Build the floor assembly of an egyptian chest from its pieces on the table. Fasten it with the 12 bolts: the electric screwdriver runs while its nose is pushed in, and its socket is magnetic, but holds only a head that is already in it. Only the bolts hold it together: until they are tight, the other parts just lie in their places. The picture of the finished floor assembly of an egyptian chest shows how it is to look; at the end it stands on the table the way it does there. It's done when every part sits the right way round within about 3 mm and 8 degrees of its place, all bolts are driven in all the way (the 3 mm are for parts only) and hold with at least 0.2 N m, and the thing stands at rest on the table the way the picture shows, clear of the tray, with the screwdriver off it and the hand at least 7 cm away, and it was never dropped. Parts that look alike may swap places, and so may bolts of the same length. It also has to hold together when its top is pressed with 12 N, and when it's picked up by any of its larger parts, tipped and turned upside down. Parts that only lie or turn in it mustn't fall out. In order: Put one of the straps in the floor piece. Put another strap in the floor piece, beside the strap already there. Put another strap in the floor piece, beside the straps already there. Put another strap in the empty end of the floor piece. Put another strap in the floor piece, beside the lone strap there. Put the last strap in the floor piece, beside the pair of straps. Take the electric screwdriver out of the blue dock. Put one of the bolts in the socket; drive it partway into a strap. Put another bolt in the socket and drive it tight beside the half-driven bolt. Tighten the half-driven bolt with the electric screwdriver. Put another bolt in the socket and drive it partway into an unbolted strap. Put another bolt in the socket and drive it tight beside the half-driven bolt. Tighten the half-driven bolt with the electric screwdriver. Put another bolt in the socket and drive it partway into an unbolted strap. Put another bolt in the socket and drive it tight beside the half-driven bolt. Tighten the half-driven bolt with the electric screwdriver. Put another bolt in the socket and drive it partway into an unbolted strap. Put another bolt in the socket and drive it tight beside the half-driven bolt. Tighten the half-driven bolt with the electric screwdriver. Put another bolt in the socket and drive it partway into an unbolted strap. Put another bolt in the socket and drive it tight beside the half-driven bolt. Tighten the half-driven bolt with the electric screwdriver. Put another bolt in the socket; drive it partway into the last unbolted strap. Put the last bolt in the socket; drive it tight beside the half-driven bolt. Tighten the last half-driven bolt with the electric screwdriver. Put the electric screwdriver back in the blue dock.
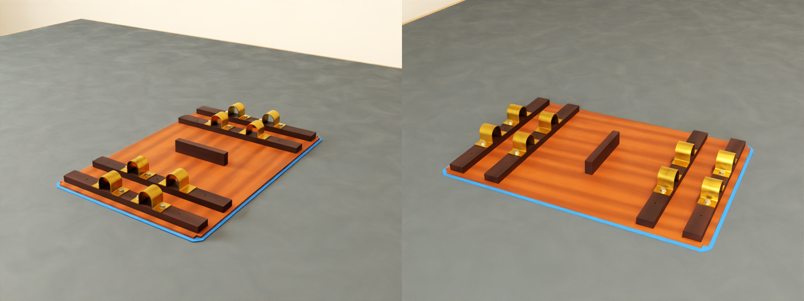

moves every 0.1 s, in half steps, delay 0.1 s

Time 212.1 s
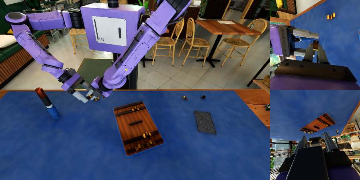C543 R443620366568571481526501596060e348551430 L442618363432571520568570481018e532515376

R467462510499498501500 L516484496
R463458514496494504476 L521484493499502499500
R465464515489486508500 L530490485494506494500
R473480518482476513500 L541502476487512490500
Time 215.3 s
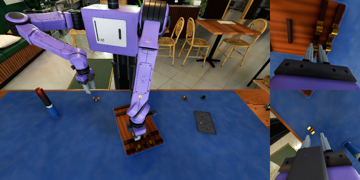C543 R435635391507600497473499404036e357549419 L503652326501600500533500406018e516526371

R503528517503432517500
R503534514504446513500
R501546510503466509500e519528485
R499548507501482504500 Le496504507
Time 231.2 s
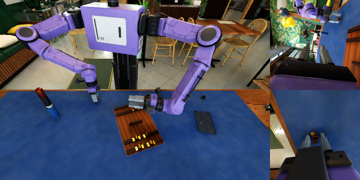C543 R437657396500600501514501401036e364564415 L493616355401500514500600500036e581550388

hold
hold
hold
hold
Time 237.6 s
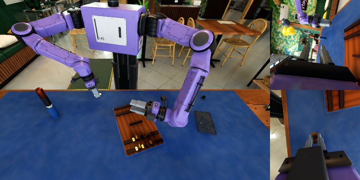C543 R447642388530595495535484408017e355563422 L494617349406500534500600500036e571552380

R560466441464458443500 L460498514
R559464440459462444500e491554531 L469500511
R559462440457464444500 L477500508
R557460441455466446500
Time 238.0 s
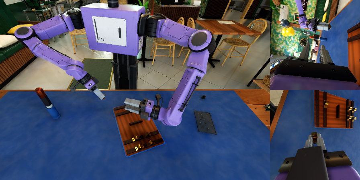C543 R457635378560579489547453425017e353571427 L488616351406500534500600500036e570552378

R557460444451470447500 L494500503
R557458444448474447500e528594526
R556460442445476447500
R554460441445480447500
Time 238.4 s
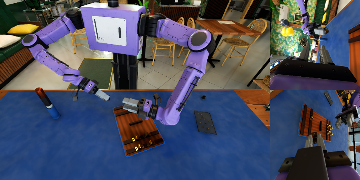C543 R467628369584553484539423451017e357585431 L487616351406500534500600500036e569552378

R553460442444484449500
R549462447445490450500
R543464452447494454500
R533470462458498463500
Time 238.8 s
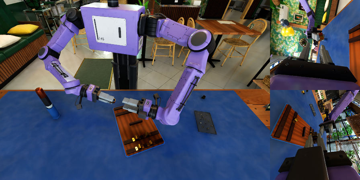C543 R476621359596520482517403482017e371603434 L487616351406500534500600500036e569552378

R523478472469500471500
R511486483482502481500
R506494492
R503498497497500497500
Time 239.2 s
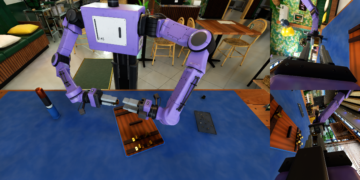C543 R480617355598501480501400499017e379609436 L487616351406500534500600500036e569552378

R500500500
hold
hold
hold
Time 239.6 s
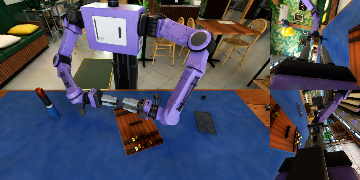C543 R480617355598501481501400500017e380609436 L487616351406500534500600500036e569552378

hold
L497500500500500500490
L493502501
L489502500
L486502500
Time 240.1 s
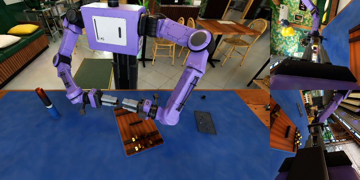C543 R480617355598501481501400500017e380609436 L486617352406500534500600500026e569552378

L486502500
L487502501
L486502503
L486502506
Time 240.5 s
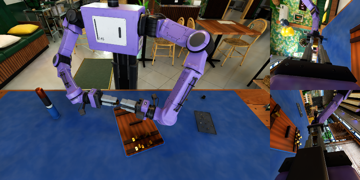C543 R480617355598501481501400500017e379609436 L483617352406500534500600500026e568552377

L486500506
L486500506
L487500504
L487500504
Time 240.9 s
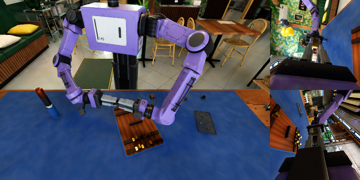C543 R480617355598501481501400500017e379609436 L481617352406500534500600500026e567552377

L486500506
L487500507
L489500506
L491500503
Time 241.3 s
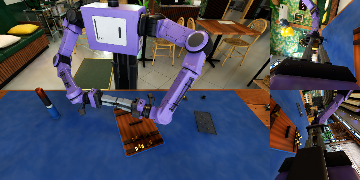C543 R480617355598501481501400500017e380609436 L479617353406500534500600500026e566552376

L493500501
L494500503
L494500503
L500500500
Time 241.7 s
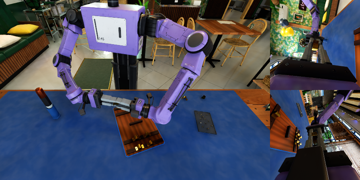C543 R480617355598501481501400500017e379609436 L478617353406500534500600500026e566552376

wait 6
L501500501
L503500500501500501474
hold
hold
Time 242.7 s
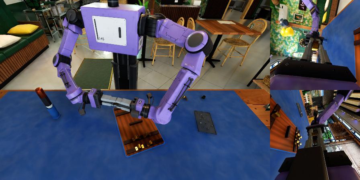C543 R480617355598501481501400500017e379609436 L478617353406500534500600500018e566552376

hold
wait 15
R499500501500500500540
R499500501500500500540
R499500501500500500540
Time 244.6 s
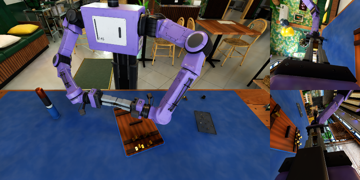C543 R480617355598501481501400500031e379609436 L478617353406500534500600500018e566553376

R500500500500500500513
hold
hold
R497500500 L501500499
R486500503 L507498499
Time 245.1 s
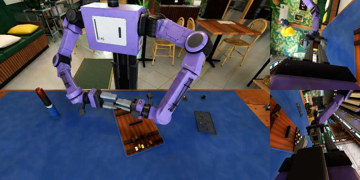C543 R480617355598501481501400500059e379609436 L478617353406499534500600500018e566553376

R470500507 L513498496
R453498512 L521500493499500499500
R440494519501500501500 L526502492497500497500
R433486529507500504500 L524508496490500493500
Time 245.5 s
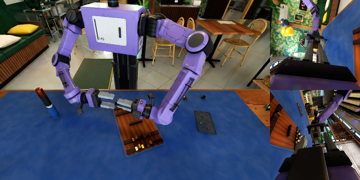C543 R474617356598501481501400500059e375608439 L481617352406500534500600500018e567552377

R433474543513500507500 L518512502482502484500
R434458562521500513500 L510518510471502476500
R437446576527500519500 L504524516464504469500
R433440583534502523500e395404547 L501528521458506463500
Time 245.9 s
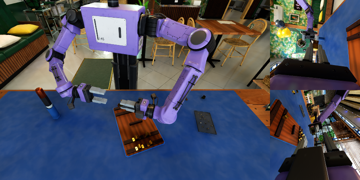C543 R463612363598508480507401491059e360599445 L484620353407513534509599489018e569547378

R426440581538504527500 L503532523455508460500
R413448571545508532500 L503532523454512459500
R400458561548510534500 L501532521455514457500
R388468551551514537500 L500530520455516457500
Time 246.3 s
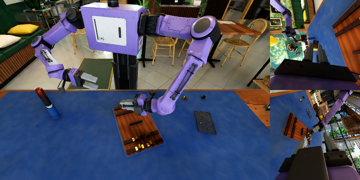C543 R450603376594529481522408469059e343579454 L484625357415542531530588463018e569536380

R377474546553518540500e457400565 L501530518457518456500
R370478541555522541500 L504528518458520457500
R364480541553526543500 L505528520459522456500
R362480543551530543500 L508528520462522456500
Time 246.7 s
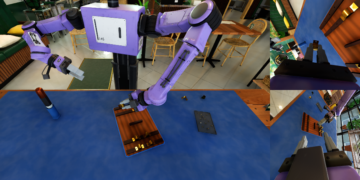C543 R429599384582555484536429440059e337563465 L484631360432569525544566439018e560524380

R361478544548532543500 L510526521464524454500
R361476544543534544500 L510526521466526454500
R361476541542536546500 L508524520468528453500
R360476540541540547500 L508524520469528452500
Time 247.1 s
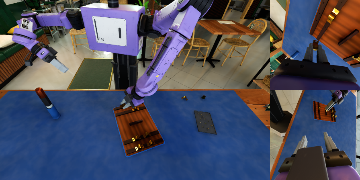C543 R405595391562577488537457417059e336555476 L486636364457589517548538421018e542512379

R357478537538542547500 L508522520472528452500
R355480533532544547500 L510522518475528455500
R356486524529544547500 L510524518479528456500
R363498509525542545500 L507532516485522465500
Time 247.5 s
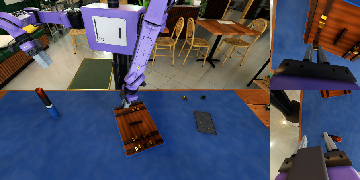C543 R381592396537593493522484404059e337552481 L487640367485599507541512410018e513506384

R367512493522540543500 L506540511488516473500
R376524476517536540500 L503546506493510484500
R389530467512532535500 L503546503
R411528467508524528500 L500540500
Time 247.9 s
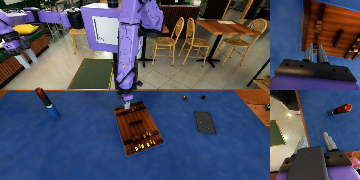C543 R358594395513599499501499400059e337552478 L488647369501600501533500406018e498510387

R435522474504518521500 L501530501
R462512484503512514500 L501518501
R482504493501506507500
hold
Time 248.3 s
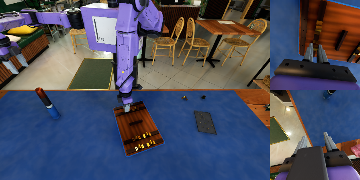C543 R348598391501600501491501400059e336553474 L488652369501600501533500405018e497514385

hold
hold
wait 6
L499504499
L499508499
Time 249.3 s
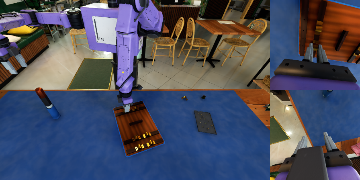C543 R347598391501600501491501400059e336553474 L488652369501600501533500405018e497514385

L499512499500498500500
L500514500
L500512500
L500510500
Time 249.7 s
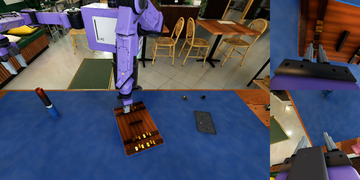C543 R347598391501600501491501400059e336553474 L488654369501600501534500406018e496516384

L500508500
hold
L500506500
L500500500
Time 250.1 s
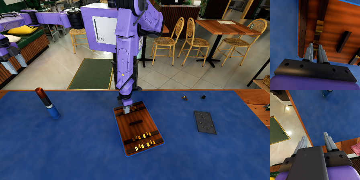C543 R347598391501600501491501400059e336553474 L488655369501600500534500406018e496517383

hold
hold
hold
hold
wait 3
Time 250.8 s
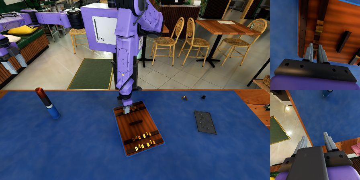C543 R347598391501600501491501400059e336553474 L488655369501600501534500406018e496517383

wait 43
L501500501500500500514
L501500501500500500512
hold
hold
hold
L501492499
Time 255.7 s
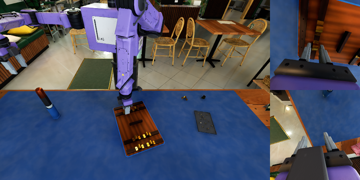C543 R347598391501600501491501400059e336553474 L488655369501600501533500406030e496517383

L501480499
L501464499
L503452497
L514442492
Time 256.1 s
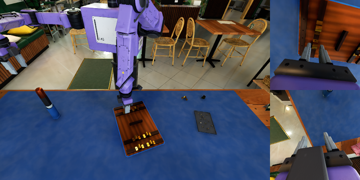C543 R347598391501600501491501400059e336553474 L488650369501600501534500406030e498512385

L526434483
L545428472
L561424462
L578422454
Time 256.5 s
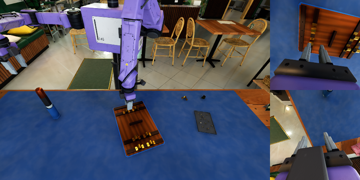C543 R347598391501600501491501400059e336553474 L495638365501600500533500406030e506503390

L585422450
L590420448
L591420447
L592418446
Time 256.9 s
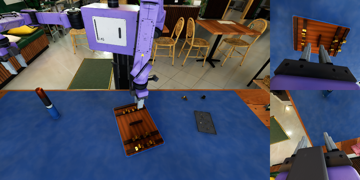C543 R347598391501600501491501400059e336553474 L510624356500600500533500406030e521494395

L592418446
L591416444e556476534
L592416446
L587418446
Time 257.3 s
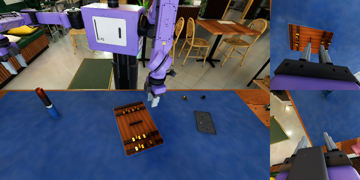C543 R347598391501600501491501400059e336553474 L525610347500600501533500406030e532490401

L581424448
L565440455
L550456465
L530474479
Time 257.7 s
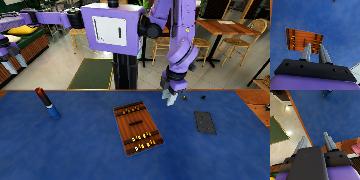C543 R348598391501600501491501400059e336553474 L537599339500600501533501406030e538489404

L514488489
hold
hold
hold
hold
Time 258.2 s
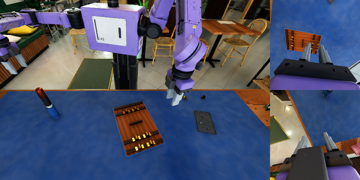C543 R347598391501600501491501400059e336553474 L539597338501600501533500406030e539489404

hold
B500500499
R497500506 L496500499 B500500493
R490500515500504500500 L485500493500504500500 B500500483
R481500532500508500500 L466500486500506500500 B500500471
R474500545500510500500 L451498481500510500500 B500500461
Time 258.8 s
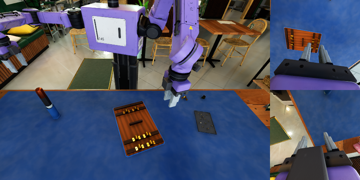C543 R343598398501600501484501401059e337553482 L531598334501600501528500404030e535490400

R471500553500510500500 L442498481500512500500 B500500452
R474500554500510500500 L444498483500512500500 B500500444
R480500551500510500500 L448500487500510500500 B500500436
R485500548500510500500 L453500490500508500500 B500500430
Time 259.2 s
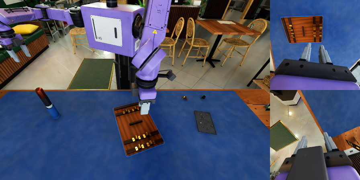C543 R330598429501600501463501407059e343551512 L499597325501600501506501400030e519491389

R490500544500510500500 L456500495500508500500 B500500425
R493500538500508500500 L462498498499508501500 B500500421
R495500532500506500500 L467498501499506501500 B500500418
R500500525 L476500501499506501500 B500500417
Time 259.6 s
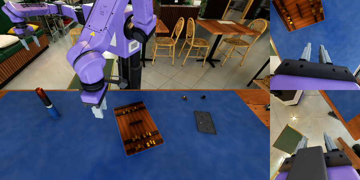C543 R324598470501600500439501421059e360551546 L458597323501600500478501402030e496492380

R503498517500504500500 L484500501 B500500417
L493500501500502500500 B500500419
R500500500500500500500 L501500499 B500500422
R499500493 L509500497500498500500 B500500426
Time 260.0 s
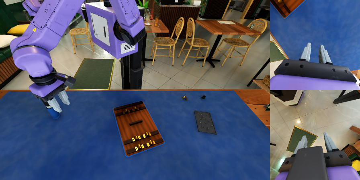C543 R328598507501600500421501439059e383550571 L422597332501600500455500411030e473492377

R496500484501496499500 L516500493500496500500 B500500431
R493498476500496500500 L524500490500494500500 B500500438
R490498467500494500500 L530500485500494500500 B500500446
R488500462500492500500 L536500482500492500500 B500500455
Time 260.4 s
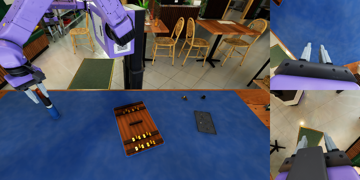C543 R336598530501600500412501452059e399551585 L400597342501600500441500419030e457492378

R483500457500490500500 L541500476500492500500 B500500464
R481500452500490500500 L547500474500490500500 B500500474
R476500447500490500500 L548500469500490500500 B500500485
R476498445500490500500 L551500469500488500500 B499500495
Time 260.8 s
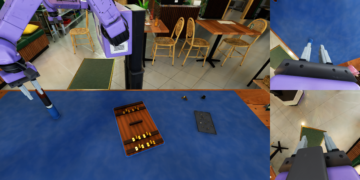C543 R338598534502600500411501454059e402552587 L397597344501600499439500421030e454490379

R478498446501488501500 L550500471500488500500 B492500500
R482498456501490501500 L543500478 B480500501
R493498473 L533498488500494500500 B467500501
R503494489 L527494496 B455500500
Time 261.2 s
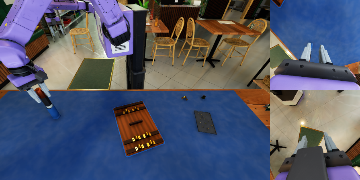C543 R340598528502600501414502449059e402553586 L410598342501600500443501418030e465489380

B446500500
B440500501
R501500499 B436500501
B434500501
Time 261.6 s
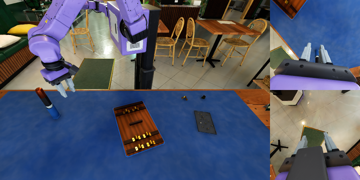C543 R364598536501600500414501449059e424553594 L435597351501600500444500417030e488489389

L501500499 B435500501
B440500501
B447500500
L494502500 B456500500
